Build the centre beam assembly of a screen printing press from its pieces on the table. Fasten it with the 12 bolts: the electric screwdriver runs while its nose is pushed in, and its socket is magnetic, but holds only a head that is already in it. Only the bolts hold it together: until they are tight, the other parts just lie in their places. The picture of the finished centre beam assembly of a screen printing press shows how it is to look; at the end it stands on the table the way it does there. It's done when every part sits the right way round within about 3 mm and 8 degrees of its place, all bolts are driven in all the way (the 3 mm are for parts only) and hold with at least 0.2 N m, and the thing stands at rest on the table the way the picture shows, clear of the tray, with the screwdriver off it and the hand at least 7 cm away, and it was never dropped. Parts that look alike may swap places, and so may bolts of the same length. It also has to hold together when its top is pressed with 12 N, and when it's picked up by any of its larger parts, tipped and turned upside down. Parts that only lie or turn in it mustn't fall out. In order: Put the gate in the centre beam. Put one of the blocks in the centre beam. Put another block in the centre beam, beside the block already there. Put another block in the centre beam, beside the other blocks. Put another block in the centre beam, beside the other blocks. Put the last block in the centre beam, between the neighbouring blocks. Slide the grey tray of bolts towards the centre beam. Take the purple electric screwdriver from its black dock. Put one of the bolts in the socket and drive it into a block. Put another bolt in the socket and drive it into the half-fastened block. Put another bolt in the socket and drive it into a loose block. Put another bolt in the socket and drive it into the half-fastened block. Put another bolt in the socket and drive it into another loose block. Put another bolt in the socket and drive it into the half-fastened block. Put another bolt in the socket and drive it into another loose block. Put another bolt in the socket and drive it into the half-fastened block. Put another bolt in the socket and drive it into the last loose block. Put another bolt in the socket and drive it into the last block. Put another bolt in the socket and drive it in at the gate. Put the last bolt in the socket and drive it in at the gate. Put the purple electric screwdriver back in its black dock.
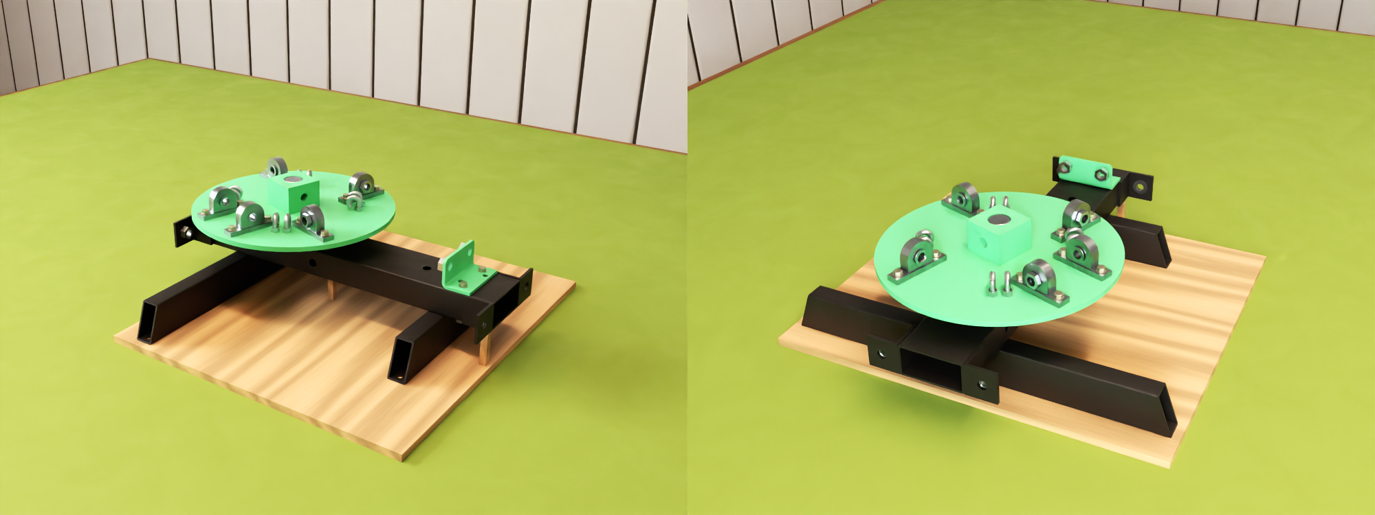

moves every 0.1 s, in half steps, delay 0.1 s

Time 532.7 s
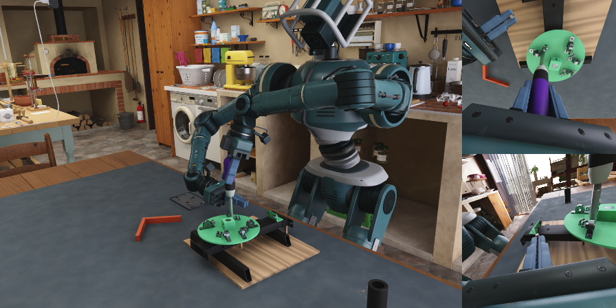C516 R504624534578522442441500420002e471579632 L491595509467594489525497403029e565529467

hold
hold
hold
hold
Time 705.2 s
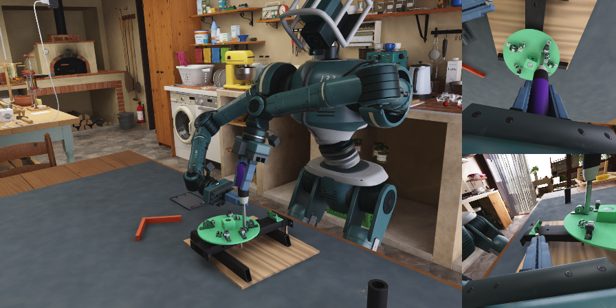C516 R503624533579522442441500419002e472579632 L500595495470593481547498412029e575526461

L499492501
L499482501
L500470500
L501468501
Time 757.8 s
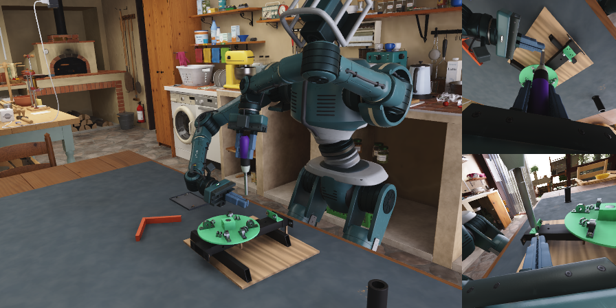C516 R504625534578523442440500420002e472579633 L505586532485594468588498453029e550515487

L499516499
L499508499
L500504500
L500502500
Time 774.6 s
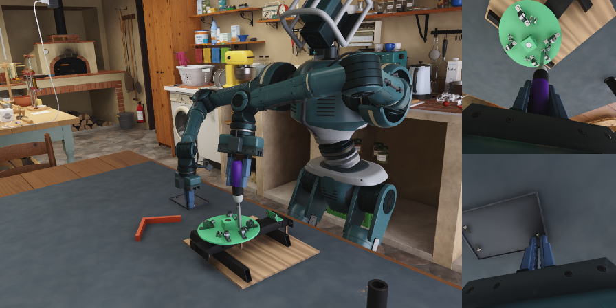C516 R455645582497600498560500420007e470558649 L498591488485593468588498453029e568521466

R500502500500500500493 L501500501
hold
hold
hold
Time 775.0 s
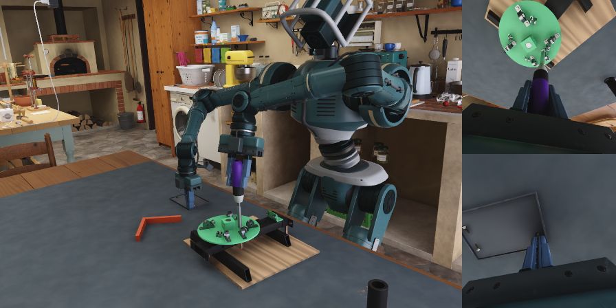C516 R455645581497600498560500420001e470558649 L498591488485593467588498453029e568521466

hold
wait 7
R499498501
R500492503 L500502500
R503480497497502497500 L500504500
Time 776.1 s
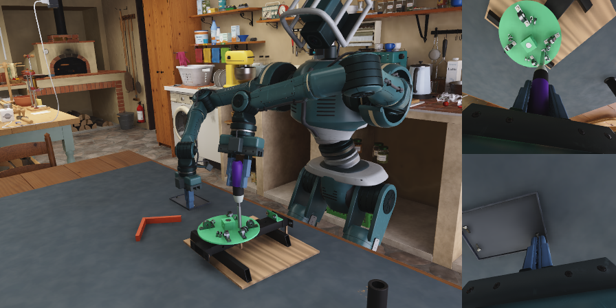C516 R455645582497600498560500420002e470558649 L498591488485593467588498453029e568521466

R509464490494508492500 L500508500
R519452482491516483500 L500512500
R531444472486528474500 L500514500
R541442461483536465500 L500516500
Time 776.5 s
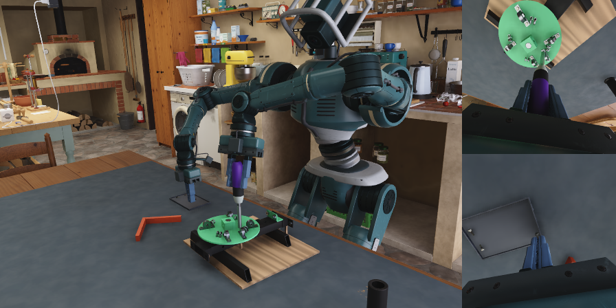C516 R458637579505600493553492415002e470555651 L498592488485593467588498453029e568521466

R546442455483538460500 L500518500
R549446453485538457500 L501520499
R552456450487538455500 L503524497
R553470445488536454500 L503524497
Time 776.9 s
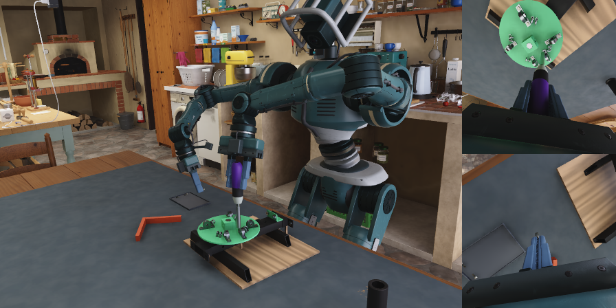C516 R467625570529593477522470407002e471554653 L498593489484593467588499453029e567522466

R557482441491534451500e494512483 L504526498
R562490435493534448500
R562494432496532448500
R561494434496530448500
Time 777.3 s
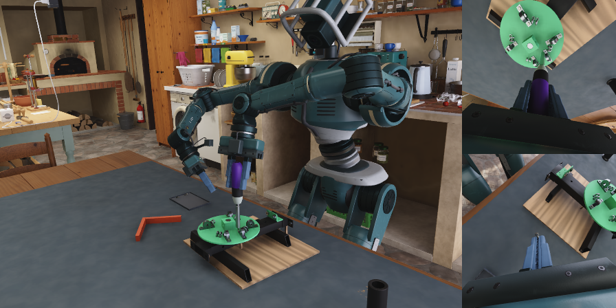C516 R479621558552577462486463408002e470557649 L498593489483593467588500453029e568522466

R561494436498528446500
R564496439500524443500
R560502438503520443500
R555508439503518443500e504550457
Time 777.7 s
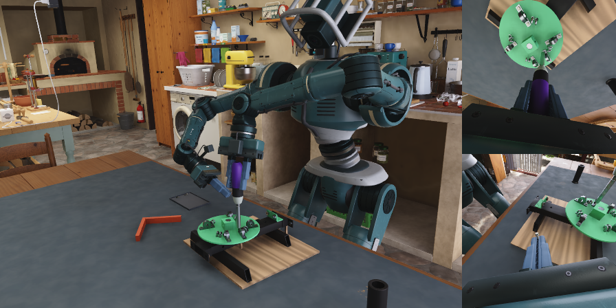C516 R492621545569552450456475414002e469565643 L498593489484593467589499454029e567522466

R550514448505516447500
R543514458505512453500
R531510469503508467500
R518506481502504480500
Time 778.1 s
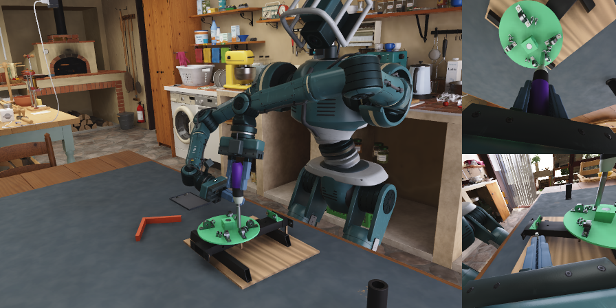C516 R502624535578527444442497418002e471576634 L498593489484593467588499453029e567522466

hold
R501502496500500497500
hold
R500500500
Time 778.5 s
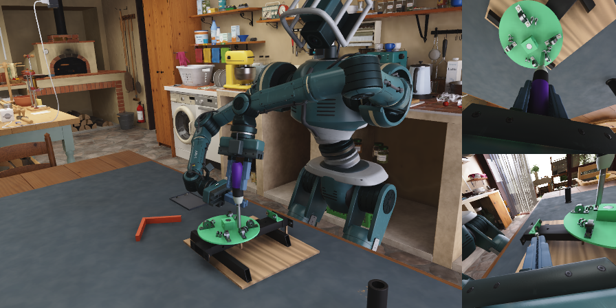C516 R503624533579522443441500419002e472579632 L498593489484593467588499453029e567522466

hold
hold
hold
hold
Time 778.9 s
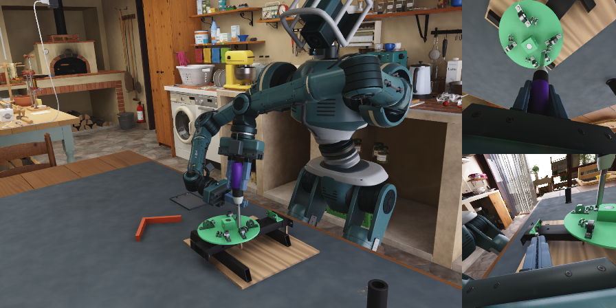C516 R503624534579522443441500419002e472579632 L498593489484593467588499453029e567522466

hold
hold
hold
hold
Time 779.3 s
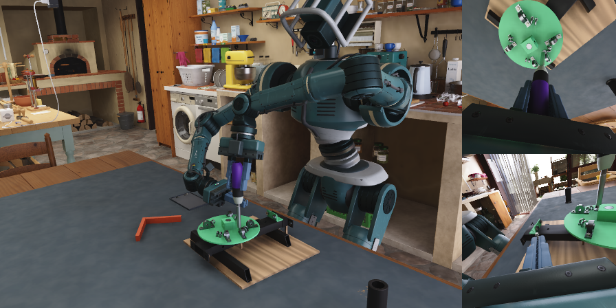C516 R503624534579522443441500419002e472579632 L498593489484593467588499453029e567522466

hold
hold
hold
hold
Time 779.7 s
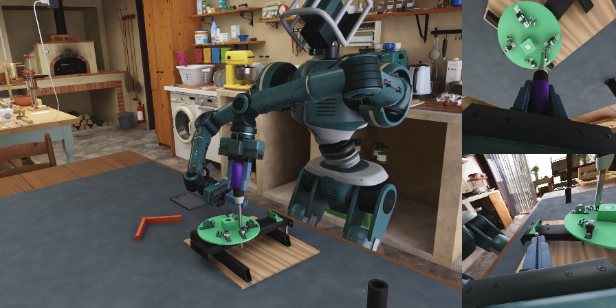C516 R503624534579522443441500419002e472579632 L498593488485593467588498453029e567522466

hold
hold
L501506501
L499502501
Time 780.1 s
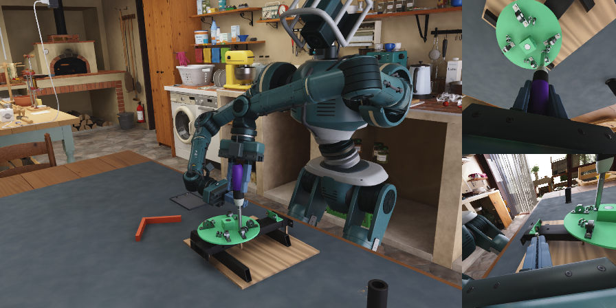C516 R503624534579522443441500419002e472579632 L498595488485593467588498453029e567523466

L499494501
L499486501
L500474503
L501464501
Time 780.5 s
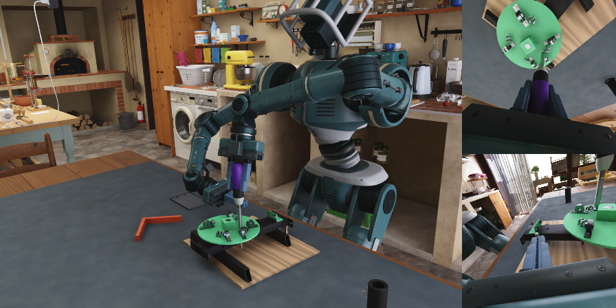C516 R503624533579522443441500419002e472579632 L498593488485593467588498453029e567522466

L501470499
L499482499
L499492499
L500496500
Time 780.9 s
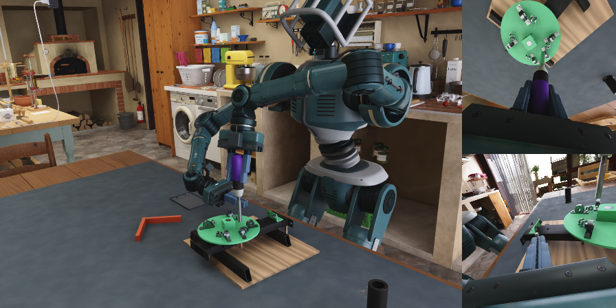C516 R503624533579522443441500419002e472579632 L498588488485593468588498453029e568520466

hold
hold
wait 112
L500500500
L500508500
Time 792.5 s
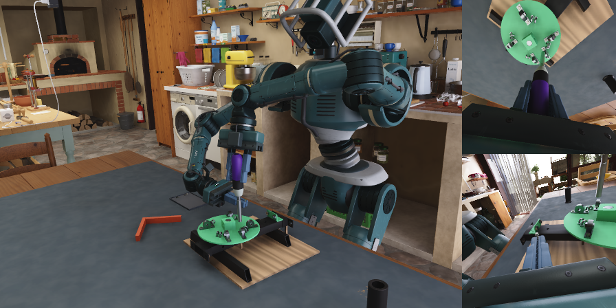C516 R503624533579522443441500419002e472579632 L498588488485593468588498453029e568520466

L500516500
L501520501
L501520501
L501514501
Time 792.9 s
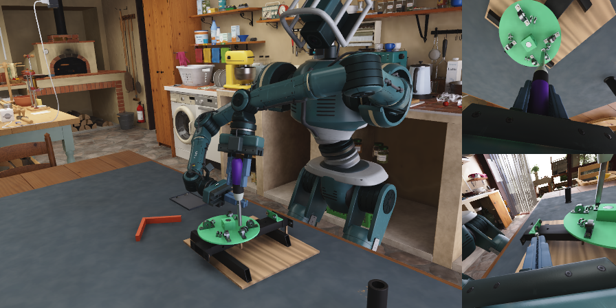C516 R503624533579522443441500419002e472579632 L498591488485593468588498453029e568521466

hold
L500502500
hold
L500502500
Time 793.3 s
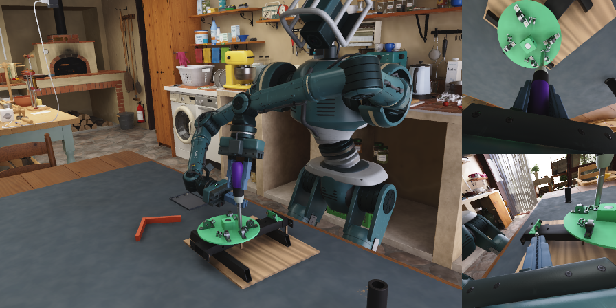C516 R503624533579522443441500419002e472579632 L498593488485593467588498453029e568522466

L499502501
hold
L500502500
hold
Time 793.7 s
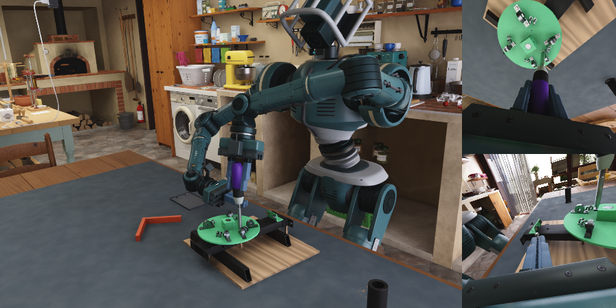C516 R503624533579522443441500419002e472579632 L498594488485593467588498453029e567522466

hold
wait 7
L501500501501500499500
hold
hold
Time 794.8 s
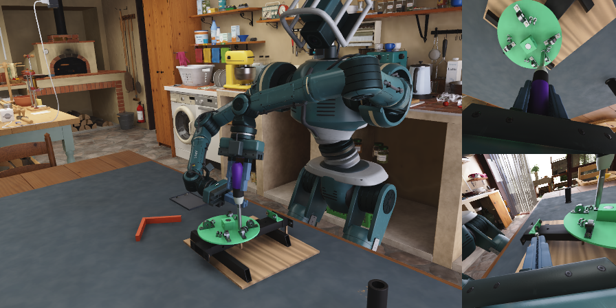C516 R503624534579522443441500419002e472579632 L498594488485593468588498453029e567523466

hold
hold
hold
hold
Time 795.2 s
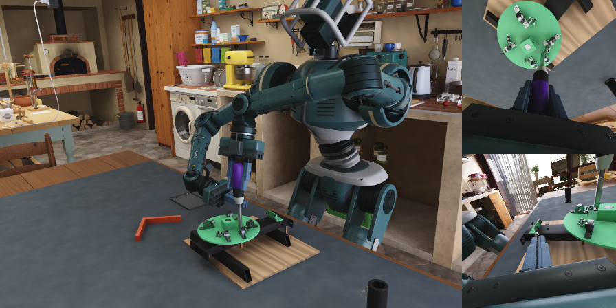C516 R503624533579522443441500419002e472579632 L498594488485594468588498453029e567523466

hold
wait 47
L499496499
L499494499
L499492499
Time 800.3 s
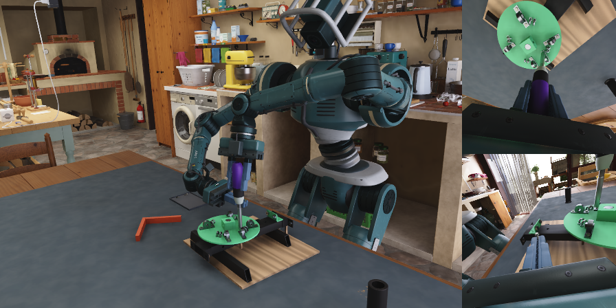C516 R503624533579522443441500419002e472579632 L498594488485594468588498453029e567523466

hold
hold
hold
L500500500
L500502500
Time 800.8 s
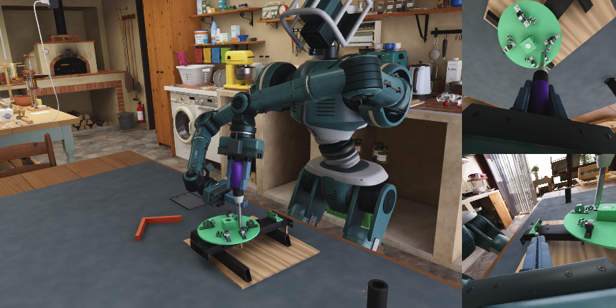C516 R503624533579522443441500419002e472579632 L498593488485594468588498453029e568522466

L501504499
hold
L500502500
hold
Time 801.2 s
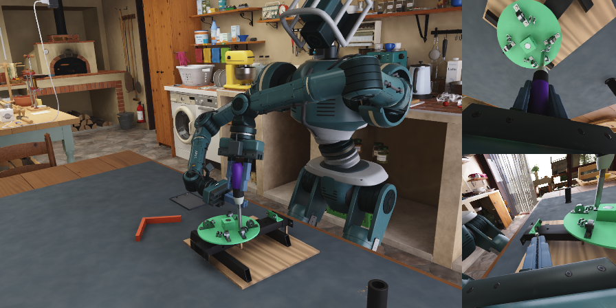C516 R503624533579522443441500419002e472579632 L498594488485594468588498453029e568523466

hold
L501500501
hold
hold
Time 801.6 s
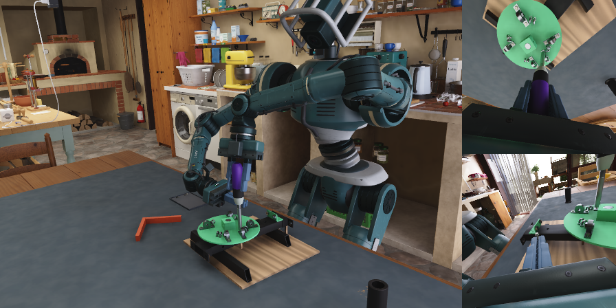C516 R503624533579522443441500419002e472579632 L498594488485593468588498453029e567523466

hold
hold
hold
hold
hold
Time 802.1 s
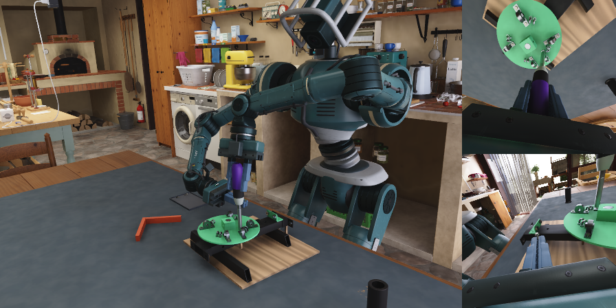C516 R503624533579522443441500419002e472579632 L498594488485593468588498453029e567523466

hold
hold
hold
hold
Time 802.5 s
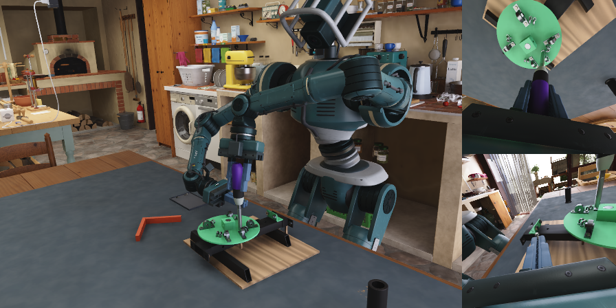C516 R503624533579522443441500419002e472579632 L498594488485593468588498453029e567523466

hold
hold
hold
hold
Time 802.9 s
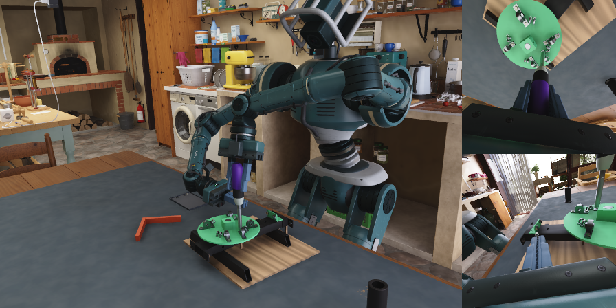C516 R503624533579522443441500419002e472579632 L498594488485593468588498453029e567523466

hold
hold
hold
hold
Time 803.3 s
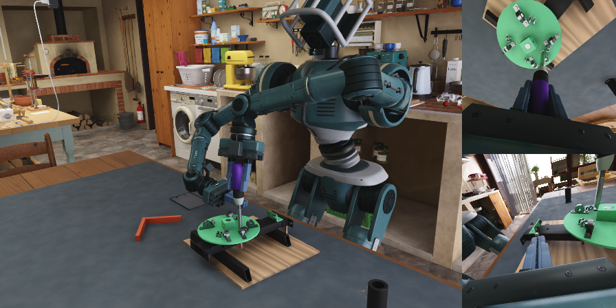C516 R503624533579522443441500419002e472579632 L498594488485593468588498453029e567523466

hold
hold
hold
hold
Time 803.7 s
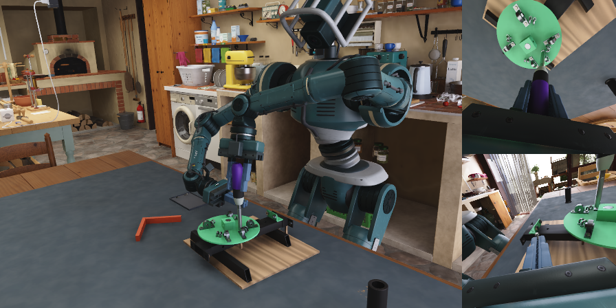C516 R503624533579522443441500419002e472579632 L498594488485593468588498453029e567523466

hold
hold
hold
hold
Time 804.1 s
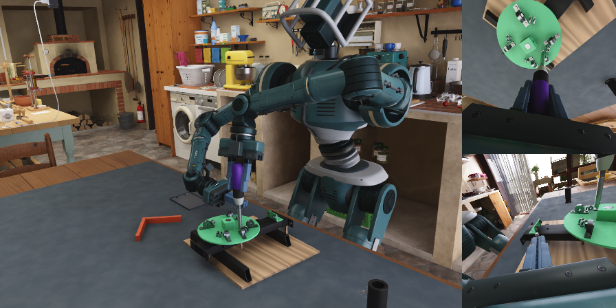C516 R503624533579522443441500419002e472579632 L498594488485593468588498453029e567523466

hold
hold
hold
hold
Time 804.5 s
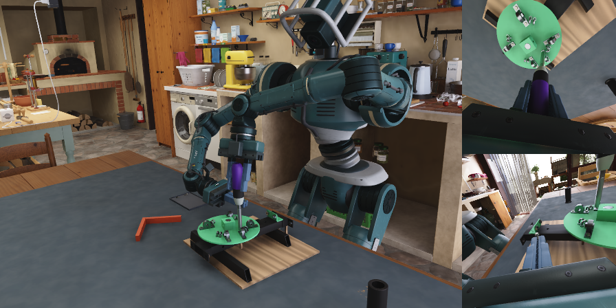C516 R503624533579522443441500419002e472579632 L498594488485593468588498453029e567523466

hold
hold
hold
hold
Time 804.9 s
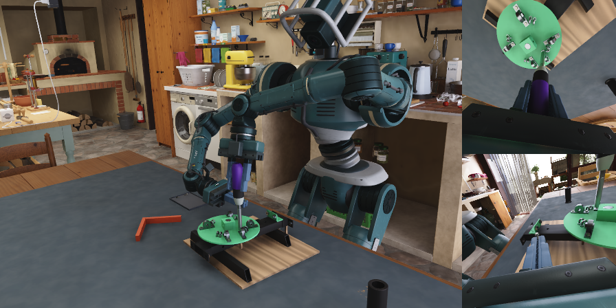C516 R503624533579522443441500419002e472579632 L498594488485593468588498453029e567523466

hold
hold
hold
hold
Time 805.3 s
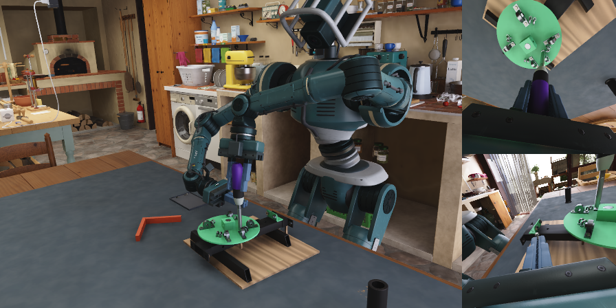C516 R503624533579522443441500419002e472579632 L498594488485593468588498453029e567523466

hold
hold
hold
hold
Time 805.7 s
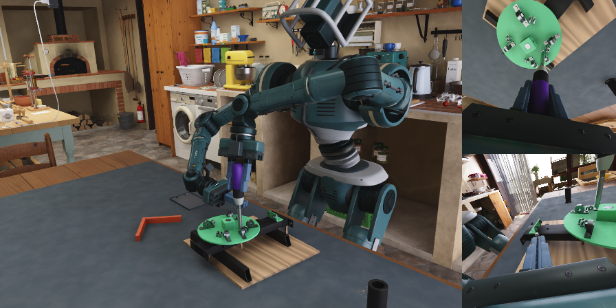C516 R503624533579522443441500419002e472579632 L498594488485593468588498453029e567523466

hold
hold
hold
hold
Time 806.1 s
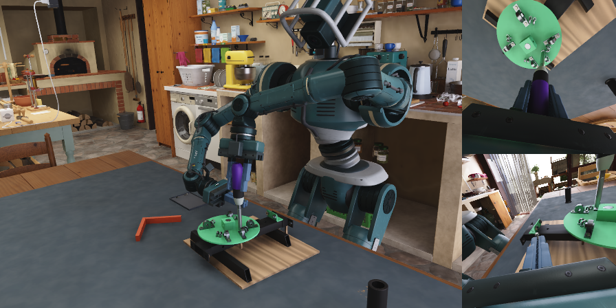C516 R503624533579522443441500419002e472579632 L498594488485593468588498453029e567523466

hold
hold
hold
hold
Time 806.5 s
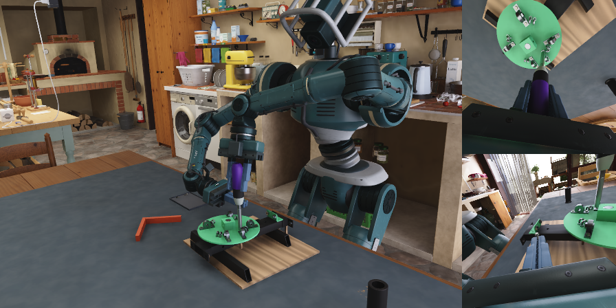C516 R503624533579522443441500419002e472579632 L498594488485593468588498453029e567523466

hold
hold
hold
hold
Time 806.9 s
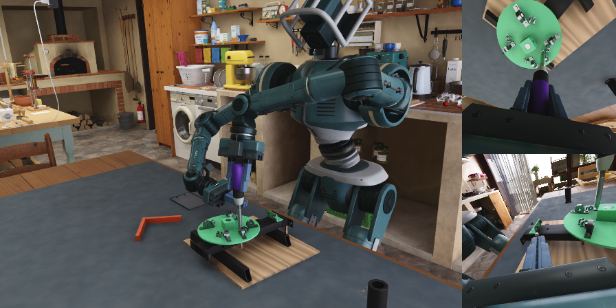C516 R503624533579522443441500419002e472579632 L498594488485593468588498453029e567523466

hold
hold
hold
hold
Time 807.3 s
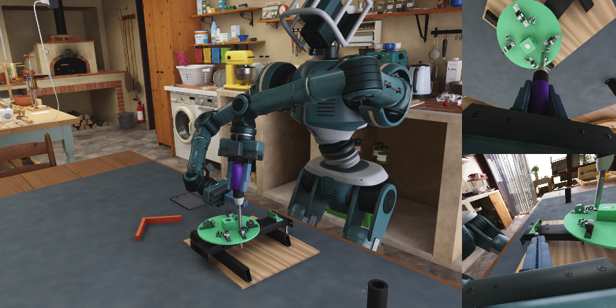C516 R503624533579522443441500419002e472579632 L498594488485593468588498453029e567523466

hold
hold
hold
hold
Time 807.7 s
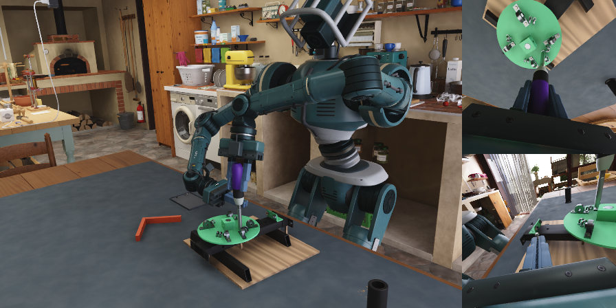C516 R503624533579522443441500419002e472579632 L498594488485593468588498453029e567523466

hold
hold
hold
hold
